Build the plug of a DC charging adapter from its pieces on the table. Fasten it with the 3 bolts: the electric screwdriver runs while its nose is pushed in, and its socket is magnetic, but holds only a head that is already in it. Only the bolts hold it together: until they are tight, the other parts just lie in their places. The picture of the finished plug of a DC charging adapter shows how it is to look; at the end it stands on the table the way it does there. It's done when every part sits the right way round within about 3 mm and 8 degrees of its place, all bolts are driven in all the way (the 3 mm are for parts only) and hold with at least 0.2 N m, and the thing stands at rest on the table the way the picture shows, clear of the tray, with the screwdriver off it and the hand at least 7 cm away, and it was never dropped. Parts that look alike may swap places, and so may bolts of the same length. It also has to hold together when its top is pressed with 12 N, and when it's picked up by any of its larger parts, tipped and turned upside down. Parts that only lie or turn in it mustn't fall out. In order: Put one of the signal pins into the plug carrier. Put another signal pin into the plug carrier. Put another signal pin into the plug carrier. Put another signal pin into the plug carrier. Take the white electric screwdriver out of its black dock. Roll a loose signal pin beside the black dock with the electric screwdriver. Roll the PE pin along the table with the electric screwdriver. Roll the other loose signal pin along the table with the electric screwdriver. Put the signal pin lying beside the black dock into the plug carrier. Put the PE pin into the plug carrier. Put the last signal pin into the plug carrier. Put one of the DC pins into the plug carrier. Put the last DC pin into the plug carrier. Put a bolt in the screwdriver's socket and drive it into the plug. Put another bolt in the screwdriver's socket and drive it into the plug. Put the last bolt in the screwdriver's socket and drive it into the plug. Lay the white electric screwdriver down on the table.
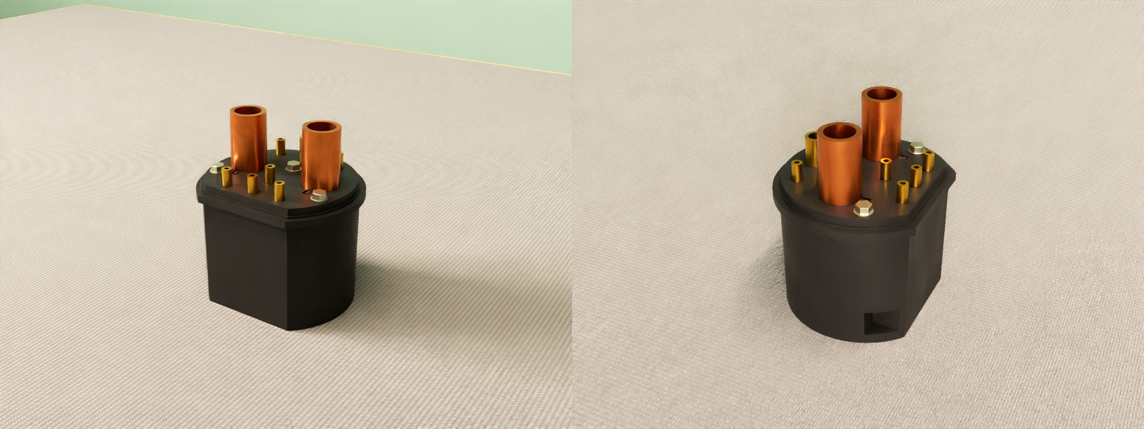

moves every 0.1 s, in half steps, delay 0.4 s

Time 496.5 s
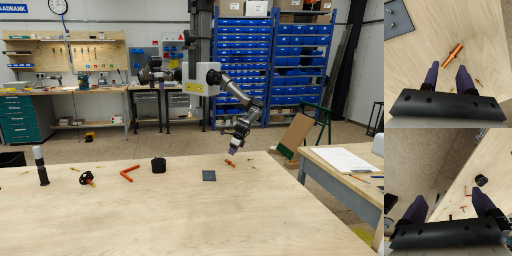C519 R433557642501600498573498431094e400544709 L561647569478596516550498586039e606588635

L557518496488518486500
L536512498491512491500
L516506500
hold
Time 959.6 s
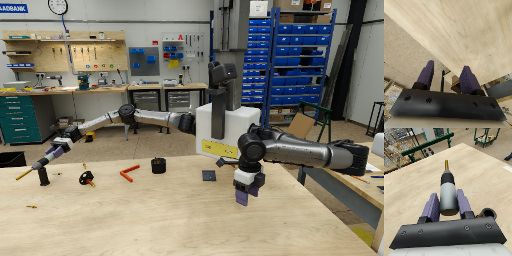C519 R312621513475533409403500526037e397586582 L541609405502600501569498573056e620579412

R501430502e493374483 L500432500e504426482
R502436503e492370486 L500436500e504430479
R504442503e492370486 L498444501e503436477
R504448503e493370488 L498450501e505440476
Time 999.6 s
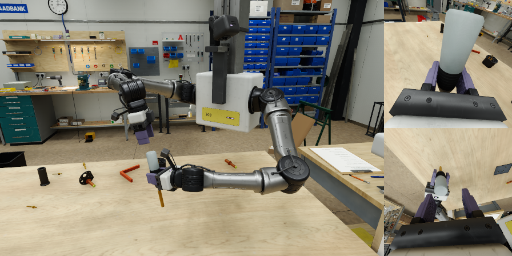C519 R455574440521598500507498600056e411527516 L459607434420525554556499583038e578594414

L536508454480508472500
L536512454479510475500
L536510457479510475500
L536510457479508475500
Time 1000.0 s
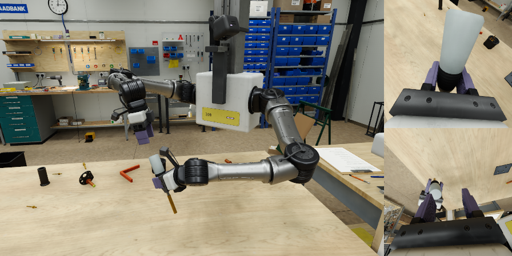C519 R455574440521598500507498600056e411527516 L467607425432549554562498579038e580580408

L536510457480508477500
L529510466483506482500
L518508479489504488500
L509504491494504494500
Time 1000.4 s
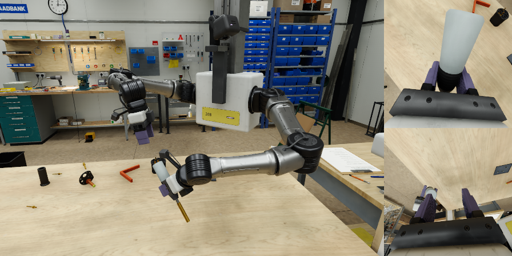C519 R455574440521598500507498600056e411527516 L475610416447569549566498575038e580570406

hold
L499498498500500500500
hold
hold
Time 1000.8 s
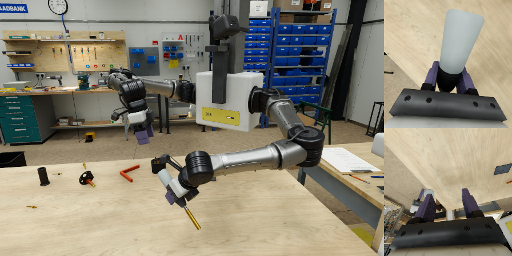C519 R455574440521598500507498600056e411527516 L481612408459581542569498572038e580565405

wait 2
L500496500
R500504500
R500510500
R499514498
R499518498e502522499 Le501508497
R502524499
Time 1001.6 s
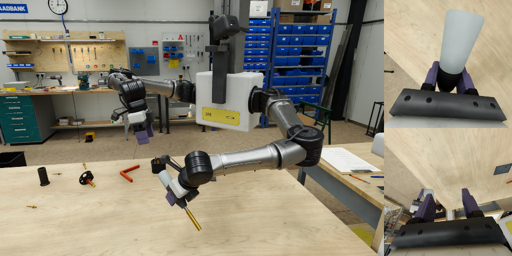C519 R455574440521598500507498600056e411527516 L481612408460582541570498571038e579565405

R503528501e503532501 Le503516496
R500528500e503534501
R497536499
R500536500e503538501 L500494500e503516496
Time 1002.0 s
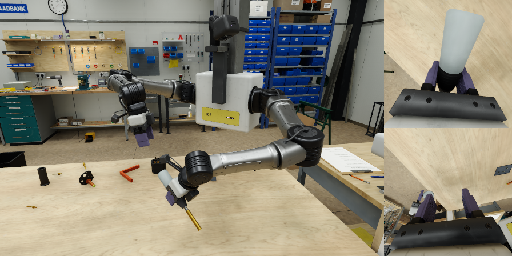C519 R455577440521598500507498600056e411529516 L481612408460582541570498571038e579565405

R500540500e504544503 Le503520496
R500544500e504548503 Le501526497
R500542500e505544502 Le501522497
R499542498e505544502 Le501522497
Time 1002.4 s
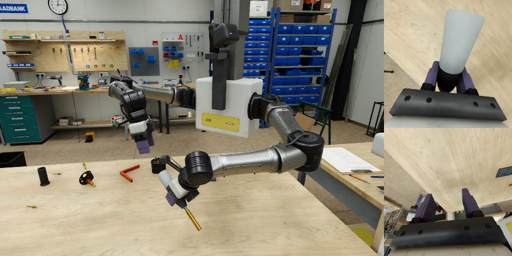C519 R455584440521598500507498600056e411536515 L481613408460582541570498571038e580569405

R499542498e505544502 Le499522498
R500542500e504544503 Le499522498
R500544500e504544503 Le499522498
R500542500e504542503 Le498520501
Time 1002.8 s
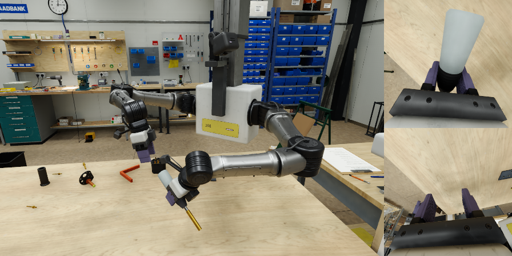C519 R455593440521598500507498600056e411546515 L481612408460582541570498571038e580574404

R500538500e504540503 Le498520501
R500534500e503538501
R499532498
R499530498e503530501 Le498512501
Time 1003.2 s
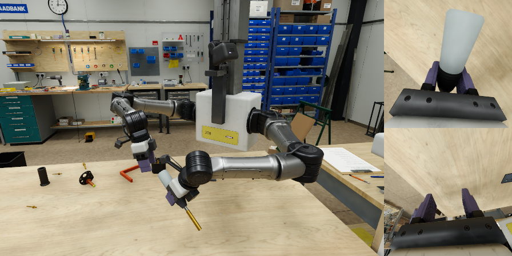C519 R455603440521598500507498600056e411555515 L481612408460582541570498572038e580579404

R499526498
R500524500e503526501 Le498516501
R500514500 L500498500
R500514500
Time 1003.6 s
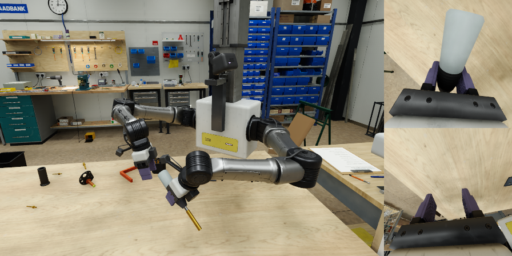C519 R455611440521598500507498600056e411563516 L481612408460582541570498571038e580583404

L499496498
hold
hold
hold
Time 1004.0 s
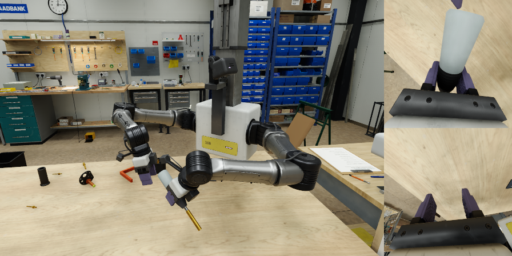C519 R455616440521598500507498600056e411568516 L481613408460582541570498571038e579586404

hold
hold
hold
hold
hold
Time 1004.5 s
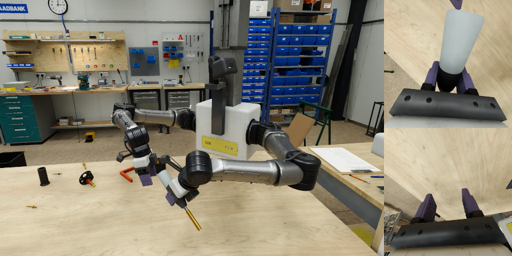C519 R455616440521598500507498600056e411568515 L481612408460582541570498571038e579585404

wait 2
R498500501500500500483
R488498507499500503500
R475498516500498504500
R453496531500498509500
R433494544501500513500
R422490553501500518500e474484560
R418490558501500518500
R418490558501500518500
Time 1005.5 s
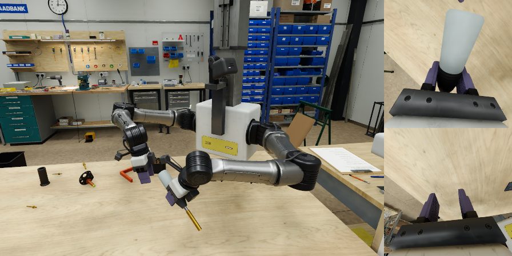C519 R451616443518598500506498600039e410568518 L481612408460582541570498572038e579585404

R419492557502500520500e482492565
R418488555502500520500
R417486556504500519500
R414486555503500517500e485496563
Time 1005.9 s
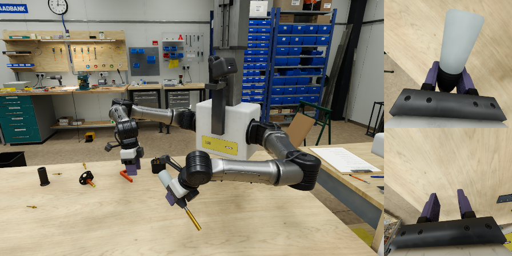C519 R434614455506600501507499600039e404566530 L481612408460582541570498572038e579585404

R416490554501500518500
R416492554502500520500
R417496553502500520500
R417498553501500518500e495508560
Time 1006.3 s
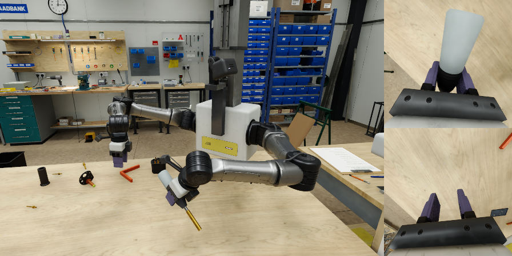C519 R416612467492600502507498600039e400565545 L481612408460582541570498572038e579586404

R418502555501500518500
R417504556502498520500
R417508556502498520500
R418514555501500518500
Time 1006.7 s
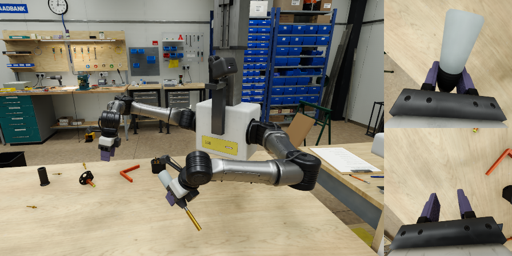C519 R398610479478598503507498600039e398566558 L481613408460582541570498572038e579585404

R420522554501500518500e501522552
R422526553501500518500
R423528555501500518500
R423534555501500518500
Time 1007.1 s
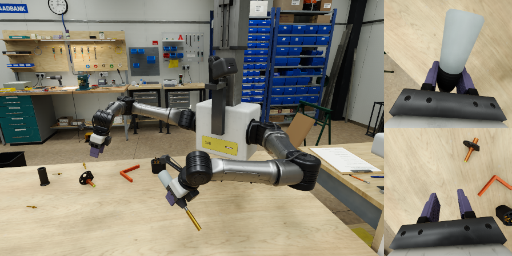C519 R380612492465594504506498600039e397570571 L481612408460582541570498572038e579585404

R422536553501500518500
R424540549501500518500
R426542548500500516500e507520533
R426544548500500516500
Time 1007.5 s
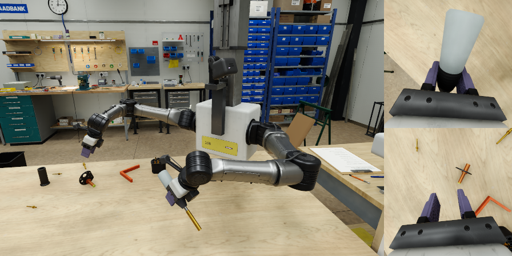C519 R363618504454589505506498600039e398576582 L481612408460582541570498572038e579585404

R424542549500500516500
R426546548500500516500
R428548547501500518500
R428550547501500518500
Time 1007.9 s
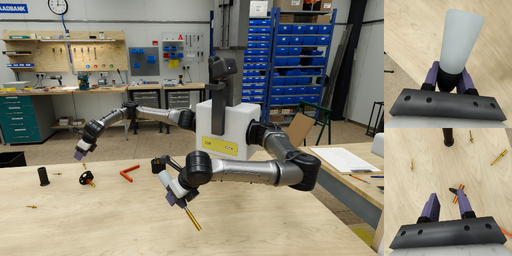C519 R347627515443582505507498600039e399581590 L481613408460582541570498572038e579585404

R429548549500498516500
R427546550500498516500
R429546549500500516500
R429546549500500516500
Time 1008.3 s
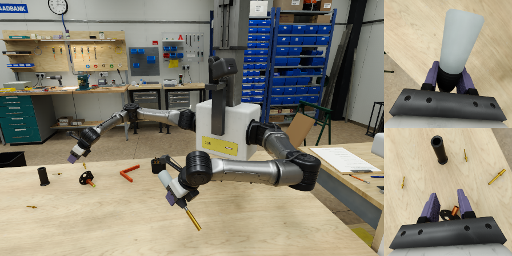C519 R331637526433574506507498600039e400586594 L481612408460582541570498572038e579586404

R431546548500500516500
R436542545499500514500
R444536538499500514500
R460526527499500510500
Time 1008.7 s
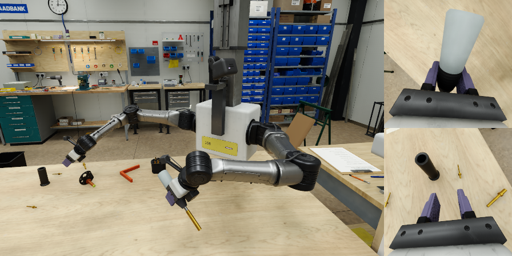C519 R315647537425566506506498600039e400590595 L481613408460582541570498572038e579586404

R476518514498500505500
R489508504499500503500
hold
hold
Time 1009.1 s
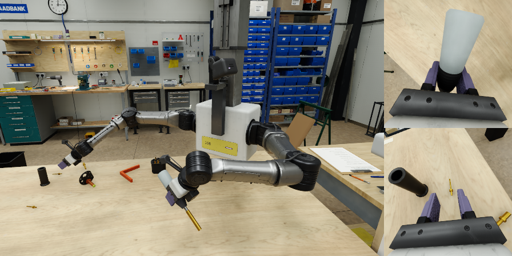C519 R302656547419558506506498600039e399593591 L481613408460582541570498572038e579586404

hold
hold
hold
hold
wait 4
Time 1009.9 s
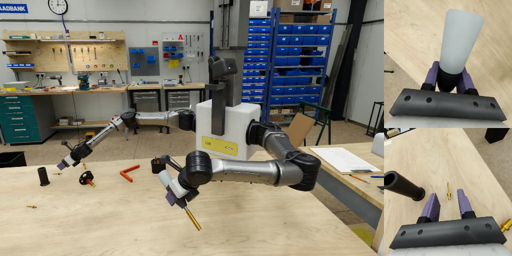C519 R300657548418557506506499600039e398594589 L481613408460582541570498572038e579586404

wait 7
R497502499500500500484
R490510499
R483520498
R474532499
R472538499500498500500
R481532499
R493522499
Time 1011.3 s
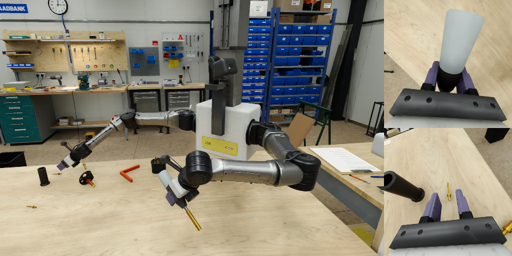C519 R298659548418557506506499600029e398595587 L481613408460582541570498572038e579586404

R500512500
hold
hold
hold
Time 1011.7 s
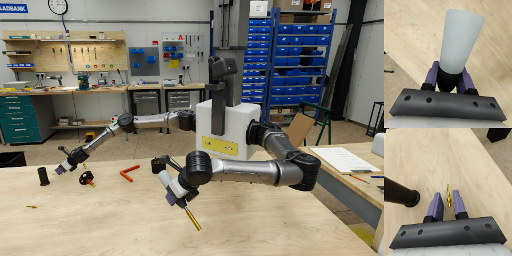C519 R294666548418557505505499600023e396599579 L481612408460582541570498572038e579586404

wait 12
R499502498
R497504499498500501500
R497504499
R499504498
R499502498500502500500
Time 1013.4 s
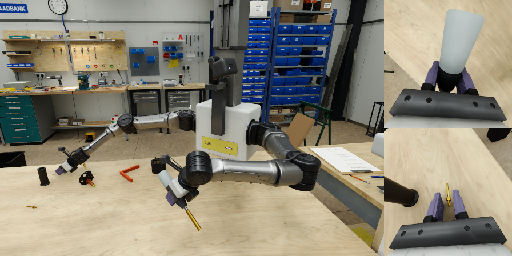C519 R294667548418557505506499600023e396600578 L481613408460582541570498572038e579586404

hold
hold
R500500500500500500477
hold
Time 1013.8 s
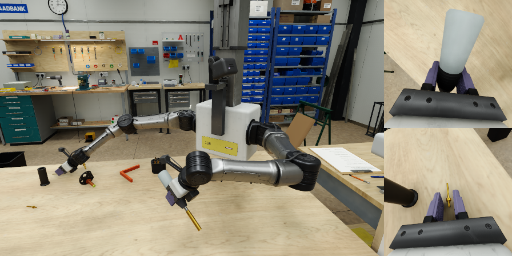C519 R293668548418556505505500600023e396601577 L481613408460582541570498572038e579586404

hold
hold
hold
hold
hold
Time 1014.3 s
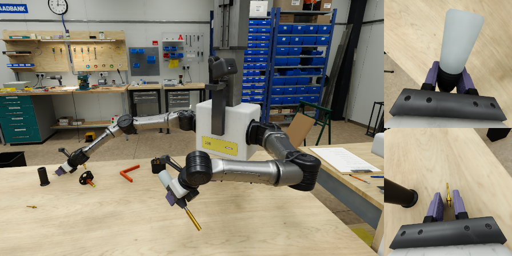C519 R293668548418556505506500600023e396601577 L481613408460582541570498571038e579586404

hold
hold
hold
hold
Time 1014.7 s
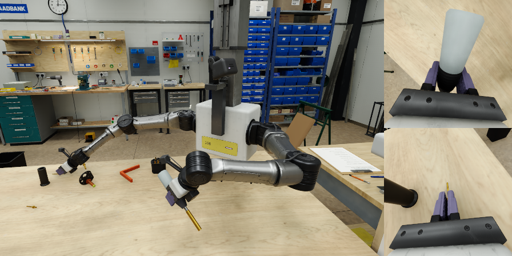C519 R293668548418556505506500600004e396601577 L481613408460582541570498571038e579586404

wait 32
R499494498
R499486498
R499472498
R499454498
R499438498
R500426500
R502418499
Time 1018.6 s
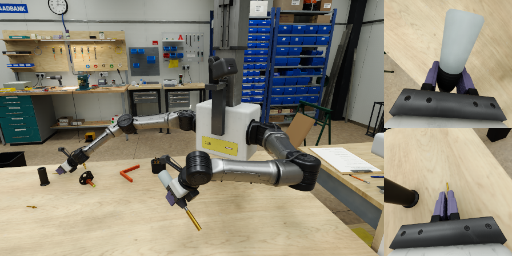C519 R293666548418556505506500600004e396600577 L481613408460582541570498572038e579586404

R500414500
R500416500
R497426499
R496442497e503480510
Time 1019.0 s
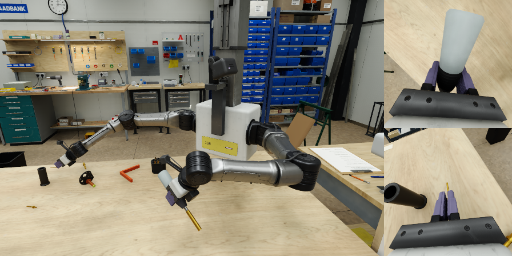C519 R293654548418556506506499600004e397595583 L481613408460582541570498572038e579586404

R497460499
R500480500
R500494500
hold
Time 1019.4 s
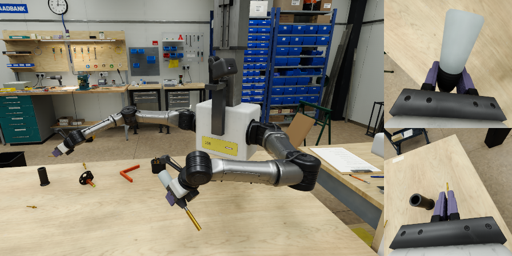C519 R293636548418557505506500600004e398590590 L481613408460582541570498572038e579586404

hold
hold
hold
hold
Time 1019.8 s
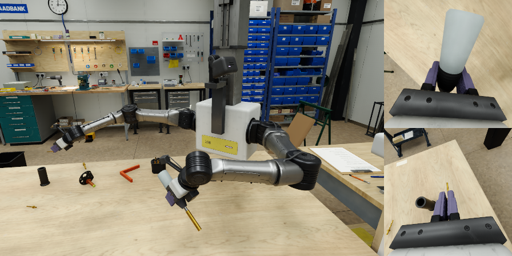C519 R293631548418556506506499600004e399588590 L481613408460582541570498571038e579585404

B498497502
B491492507
B482485514
B474477521
B467471526
B460467530
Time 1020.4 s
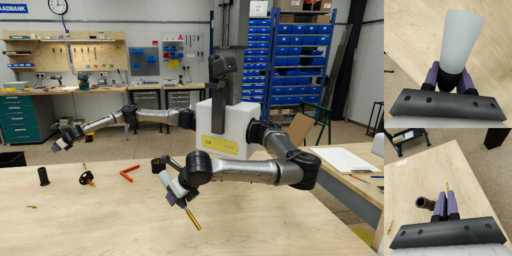C519 R293631548418556505506500600004e398588590 L481612408460582541570498572038e579585405

B454464534
R503500501 B449462537
B447462539
B445463539
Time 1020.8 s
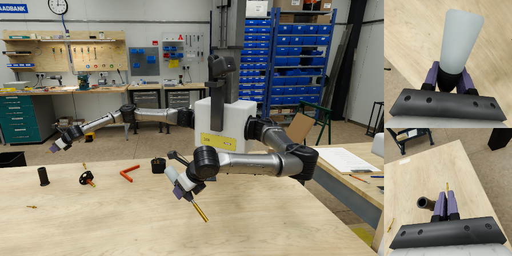C519 R291631547417556501500500600004e394588596 L487612418458582539566498576038e585585420

B445465539
B447468537
B451473533
B456478529
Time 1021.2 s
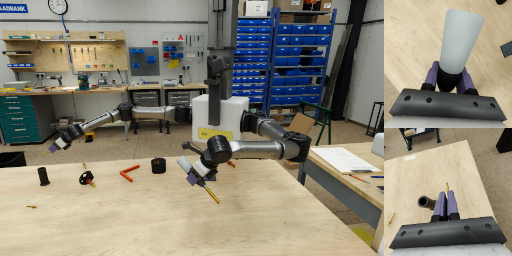C519 R290631547418556492490499599004e387588606 L499613440454582534557498582038e596585453

B464483524
B472488519
B482492512
B492496505
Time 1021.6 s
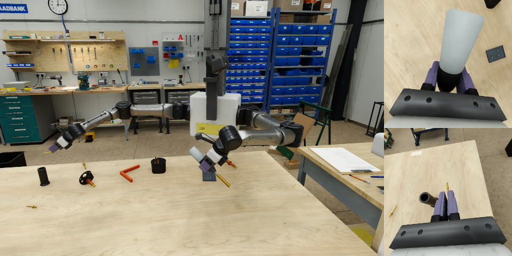C519 R291631547419556483479499598004e381588616 L510613464450582529547498588038e606585487

hold
hold
R501500497
hold
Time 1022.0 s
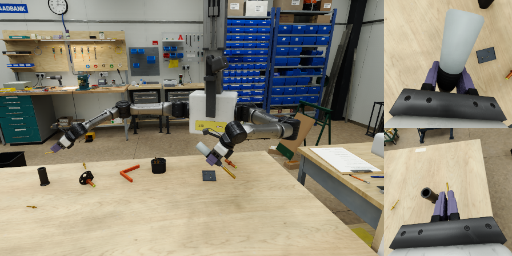C519 R294631546420556478473499596004e379588621 L517613477449582526542498591038e611585505

hold
hold
hold
hold
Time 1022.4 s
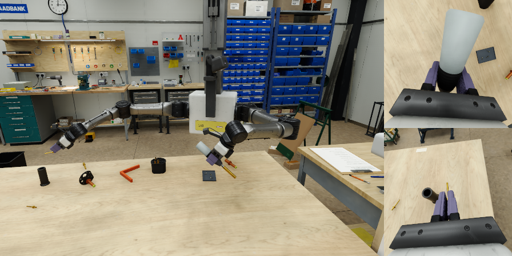C519 R293631546420556478473500596004e379588621 L517612476449582526542498591038e611585505

hold
hold
hold
hold
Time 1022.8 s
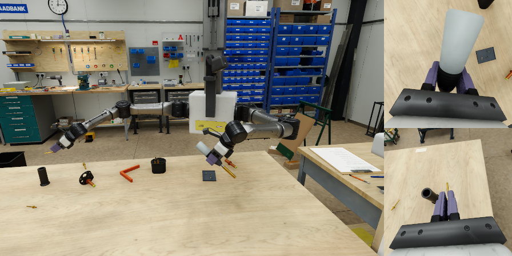C519 R293631546420556478473500596004e379588621 L517613476449582526542498591038e611585506

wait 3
R502500499
R512498498501496497500
R526496497503492494500
R548492496505484488500
R569488496506478483500
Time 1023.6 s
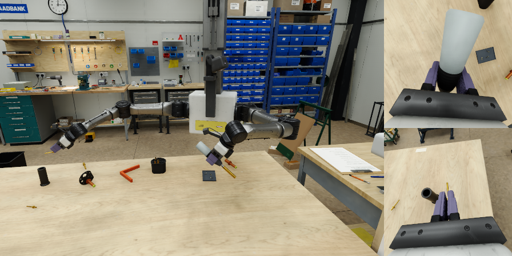C519 R293631546420556478473500596004e379588621 L517613476449582526542498591038e611585506

R584488494509474479500
R593488494511472478500
R596486495512472477500
R596486495513472479500
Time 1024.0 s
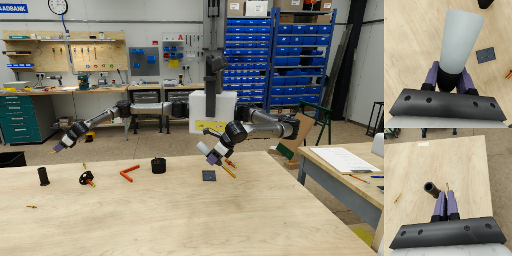C519 R299630545425560474466499594004e378587626 L517612476449582526542498591038e611585506

R594488496514472481500
R591486495514472481500
R590488493516470480500
R592490492517470481500
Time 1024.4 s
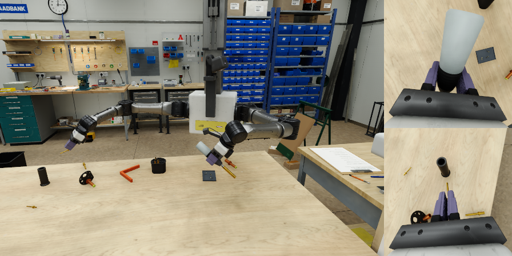C519 R319627544441573466448499586004e379588636 L517613476449582526542498591038e611585506

R593490494518472483500
R593492498521472484500
R591492499522472486500
R590494498522472486500
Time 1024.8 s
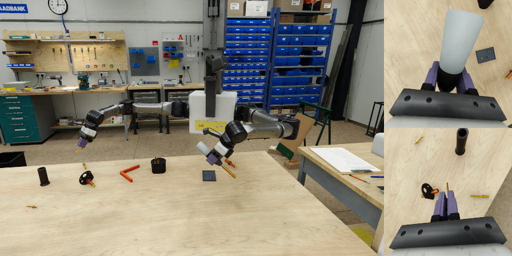C519 R339624544460584464431499573004e379588639 L517613476449582526542498591038e611585506

R590496498522470486500
R589500499523470487500e498484476
R590502500522472490500
R591504502523472492500
